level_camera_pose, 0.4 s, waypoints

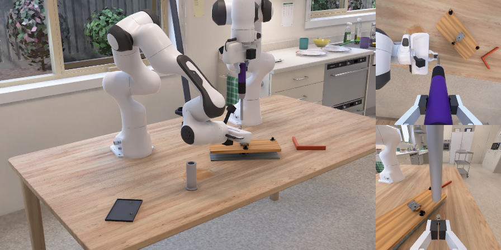R 193 590 1689, 74 19 64, 66 0 -75, 2. L 202 339 1701, 0 100 1, 69 -1 73, 30. Camera 768, -1 31 95, 100 2 0
R548648672574519564566500425002 L550585675500600501569499573030

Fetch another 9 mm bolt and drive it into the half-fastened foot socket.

R548648672574519564566500425000 L551587675499600501569499572000
